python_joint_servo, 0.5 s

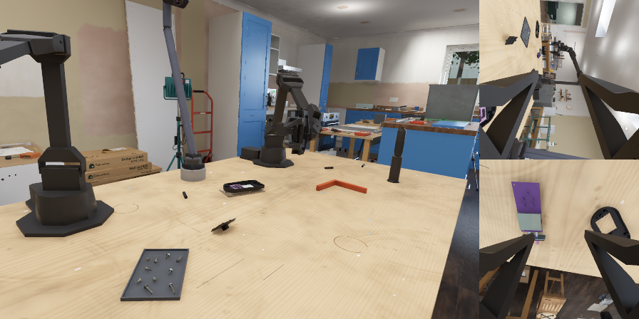R joints -43 -1 110 -1 68 29, 312 -708 126, 2 -5 -100, 95 32 0, 64. L joints 33 15 113 111 65 137, 371 65 217, 0 -100 -1, 0 -1 100, 52. Camera 836 -689 337, -64 74 -23, 75 66 4
right.servo_j([-0.743, -0.018, 1.927, -0.025, 1.184, 0.515])
right.gripper.move(0.064)
left.servo_j([0.572, 0.258, 1.973, 1.939, 1.126, 2.398])
left.gripper.move(0.052)

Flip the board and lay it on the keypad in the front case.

right.servo_j([-0.918, -0.038, 2.024, -0.031, 1.112, 0.428])
left.gripper.move(0.053)
